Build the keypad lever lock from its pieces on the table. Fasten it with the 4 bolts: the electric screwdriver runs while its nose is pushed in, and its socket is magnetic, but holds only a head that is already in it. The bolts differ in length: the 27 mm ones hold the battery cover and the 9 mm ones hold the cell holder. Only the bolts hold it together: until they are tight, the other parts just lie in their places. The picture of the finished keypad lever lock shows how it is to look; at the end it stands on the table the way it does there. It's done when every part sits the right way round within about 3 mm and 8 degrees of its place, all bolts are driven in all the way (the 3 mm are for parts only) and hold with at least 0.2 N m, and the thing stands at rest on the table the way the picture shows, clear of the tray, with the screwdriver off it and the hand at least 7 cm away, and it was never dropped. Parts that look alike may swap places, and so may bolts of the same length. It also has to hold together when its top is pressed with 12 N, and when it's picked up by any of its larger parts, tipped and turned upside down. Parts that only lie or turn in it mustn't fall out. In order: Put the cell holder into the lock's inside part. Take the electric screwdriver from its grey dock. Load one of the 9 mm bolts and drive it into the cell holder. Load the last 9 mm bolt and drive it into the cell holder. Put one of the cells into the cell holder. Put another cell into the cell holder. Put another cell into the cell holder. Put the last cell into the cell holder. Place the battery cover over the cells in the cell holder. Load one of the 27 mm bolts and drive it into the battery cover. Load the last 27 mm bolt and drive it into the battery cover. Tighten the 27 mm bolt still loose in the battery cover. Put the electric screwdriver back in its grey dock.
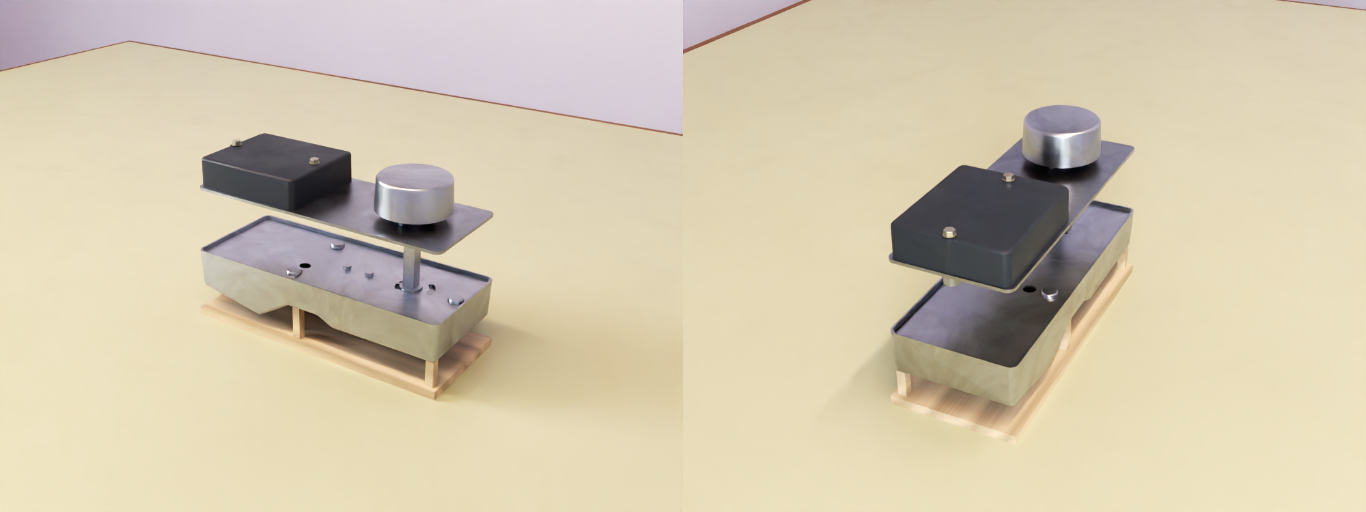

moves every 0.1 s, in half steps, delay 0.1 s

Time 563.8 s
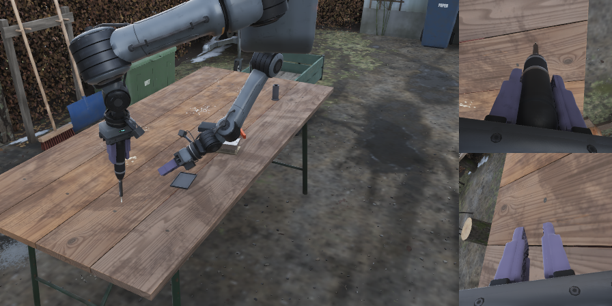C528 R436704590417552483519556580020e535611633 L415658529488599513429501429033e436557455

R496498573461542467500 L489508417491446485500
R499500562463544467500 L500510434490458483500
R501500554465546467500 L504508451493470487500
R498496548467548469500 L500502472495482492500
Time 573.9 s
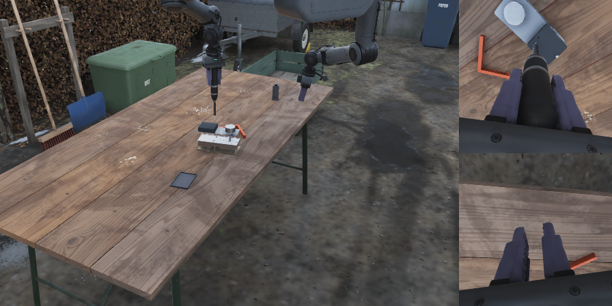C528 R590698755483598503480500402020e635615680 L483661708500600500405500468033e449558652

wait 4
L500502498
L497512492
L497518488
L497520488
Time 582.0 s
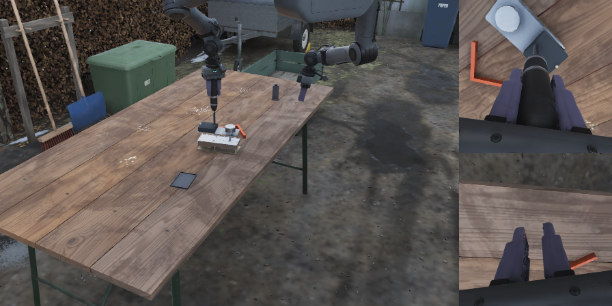C528 R590698755483598503480500402020e635615680 L482673706500600500405500468033e452564651

hold
hold
L500506500
hold
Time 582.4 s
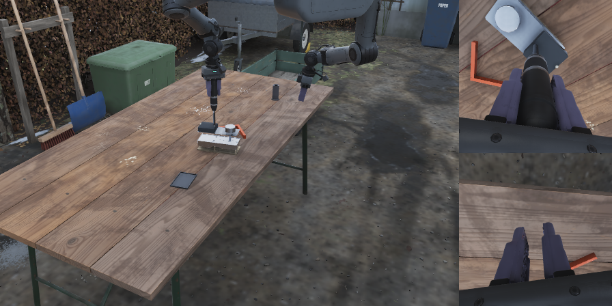C528 R590698755483598503480500402020e635615680 L482673705501600500405500468033e451564651

hold
hold
L500506498
hold
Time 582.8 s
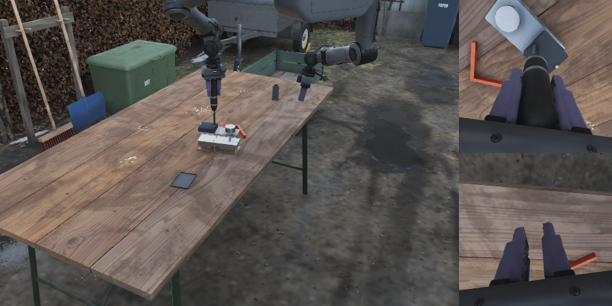C528 R590698755483598503480500402020e635615680 L482673706500600500405500468033e452564651

L500508500
hold
L500506498
L500506498
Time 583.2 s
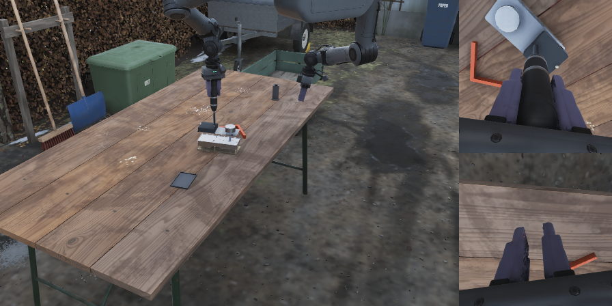C528 R590698755483598503480500402020e635615680 L482673706501600500405500468033e452564651

hold
hold
hold
L500506500
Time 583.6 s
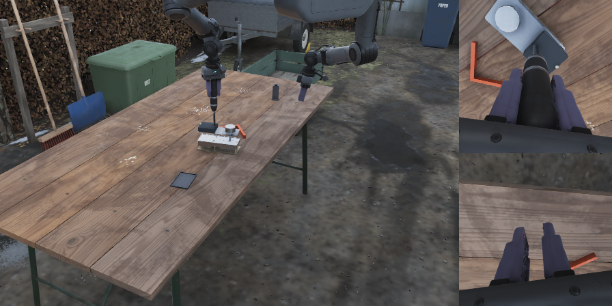C528 R590698755483598503480500402020e635615680 L482673706501600500405501468033e452564651

hold
hold
hold
hold
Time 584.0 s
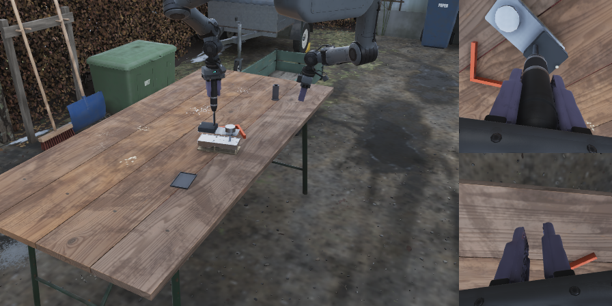C528 R590698755483598503480500402020e635615680 L482673706501600500405500468033e452564651

hold
hold
L500508500
hold
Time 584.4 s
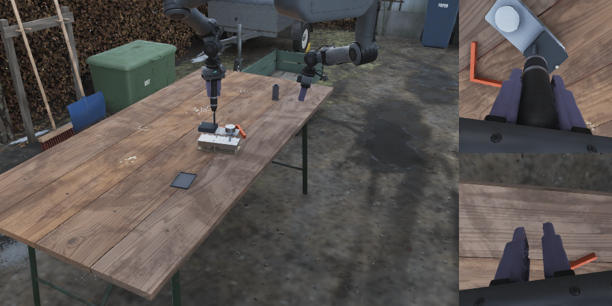C528 R590698755483598503480500402020e635615680 L482673706501600500405500468033e452564651

hold
hold
hold
hold
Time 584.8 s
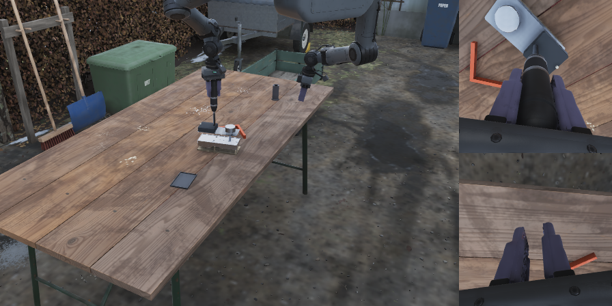C528 R590698755483598503480500402020e635615680 L482674706501600499405500468033e452565651

hold
hold
hold
hold
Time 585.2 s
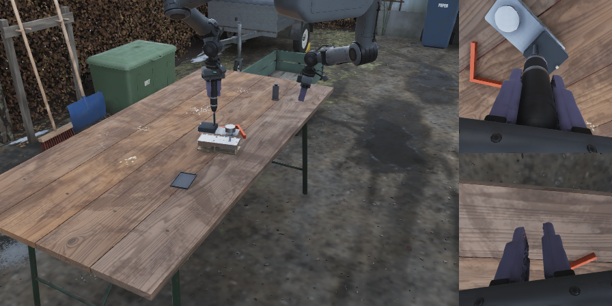C528 R590698755483598503480500402020e635615680 L482674706501600499405500468033e452565651

hold
hold
L500506498
hold
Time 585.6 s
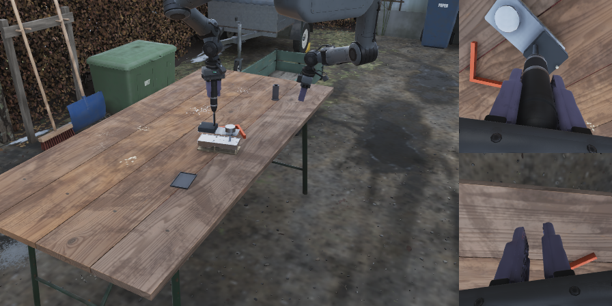C528 R590698755483598503480500402020e635615680 L482674706501600500405500468033e452565651

hold
L500506498
hold
L500506500
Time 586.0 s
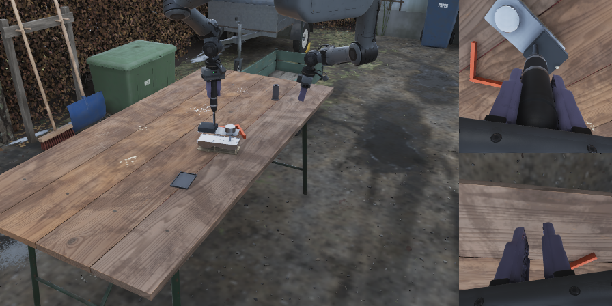C528 R590698755483598503480500402020e635615680 L482674706501600500405500468033e452565651

hold
L500506500
hold
L500508498
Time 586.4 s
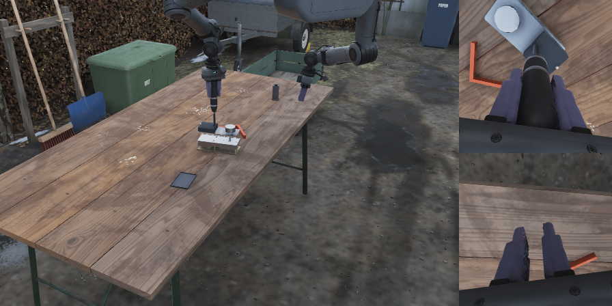C528 R590698755483598503480500402020e635615680 L482674706501600500405500468033e452565651

hold
hold
hold
hold
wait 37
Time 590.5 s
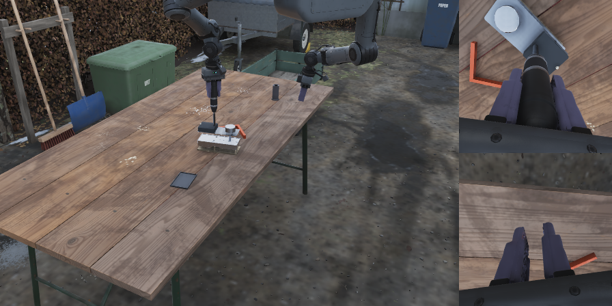C528 R590698755483598503480500402020e635615680 L482674706501600500405500468033e452565651

hold
hold
hold
L500498498
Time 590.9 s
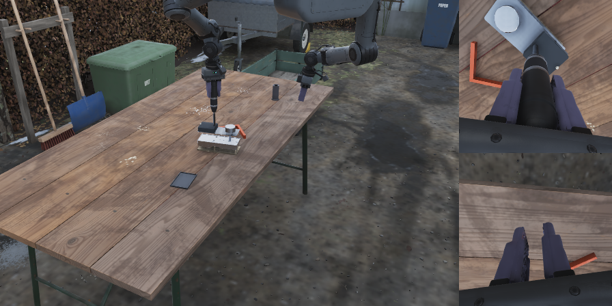C528 R590698755483598503480500402020e635615680 L482674706501600500405500468033e452565651

L500486500
L498474500e490482497
L492462505504500502500
L477462512508500503500
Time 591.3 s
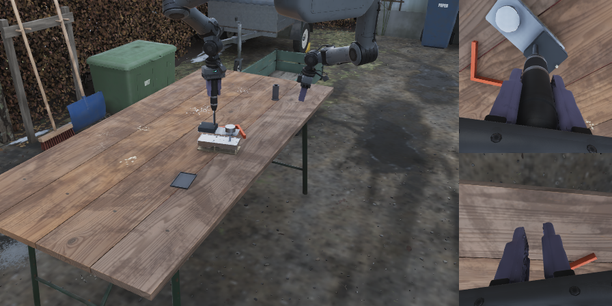C528 R591698755483598503480500402020e635615680 L482671705500600500405500468033e451563650

L455472518514500505500
L440478525516500505500
L434486526510500503500
L448496521498500500500
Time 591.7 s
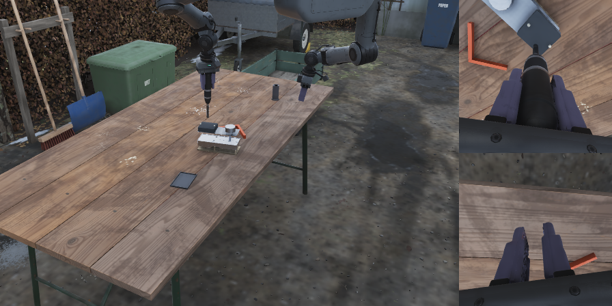C528 R590698755483598503480499402020e635615680 L472665710497599511405501468033e446558644

L469506511484500495500
L488510505481500494500
L496512502490500497500e517502529
L498512498
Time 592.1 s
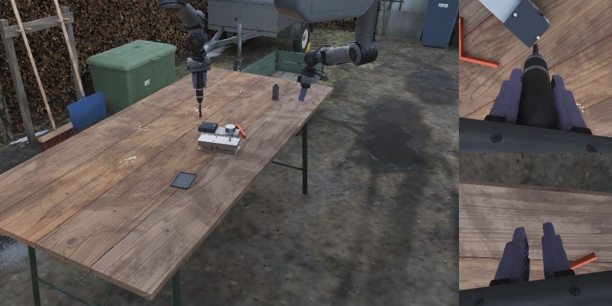C528 R591698755483598503480500402020e635615680 L466666712500600501405501468033e449559651

hold
hold
hold
hold
hold
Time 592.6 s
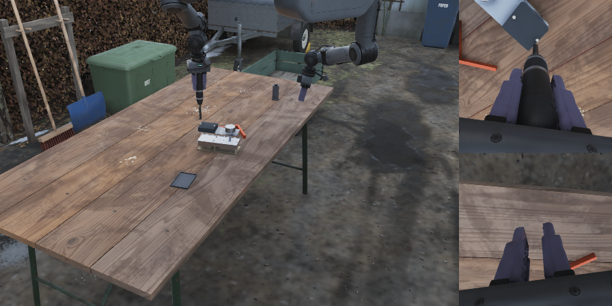C528 R590698755483598503480500402020e635615680 L466668712500600501405500468033e449559651

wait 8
L500502498
L501508494
L501514490
L501512492
L501508494
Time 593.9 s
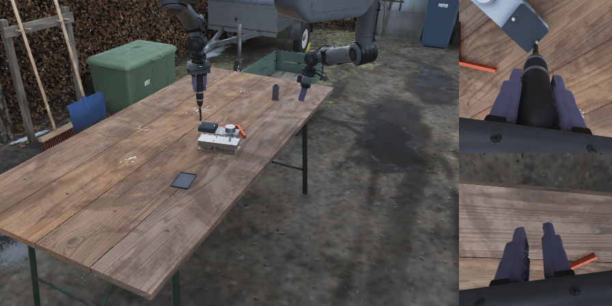C528 R590698755483598503480500402020e635615680 L466670711500600501405500468033e449560650

L500504496
L500504498
hold
L500500502
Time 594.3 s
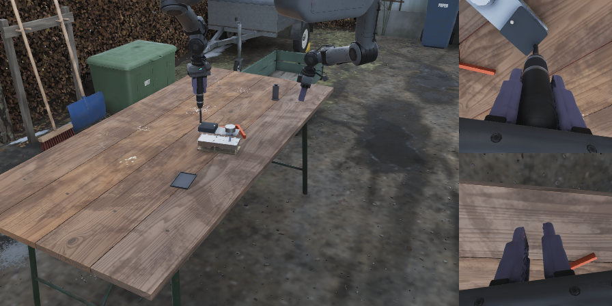C528 R590698755483598503480500402020e635615680 L466672710500600501405500468033e450561650

L498502502
hold
hold
L500500498500500500500
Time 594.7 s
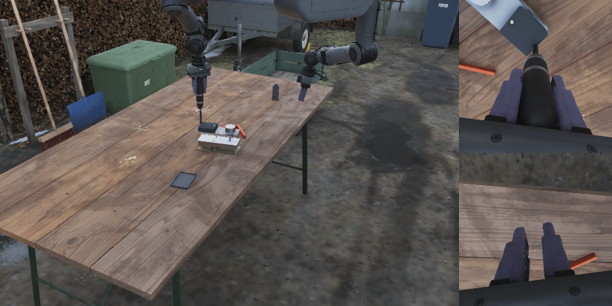C528 R590698755483598503480500402020e635615680 L466672710500600501405500468033e450561650

hold
hold
hold
hold
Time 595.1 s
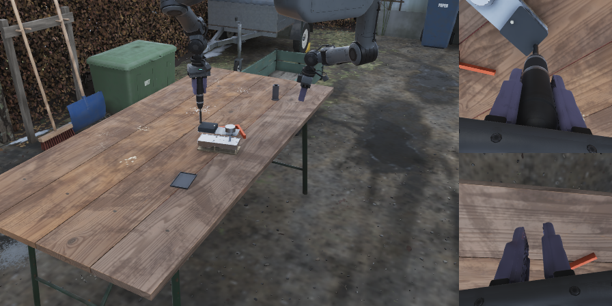C528 R590698755483598503480500402020e635615680 L466672710500600501405501468033e450561650

hold
hold
L500498500
L500496500
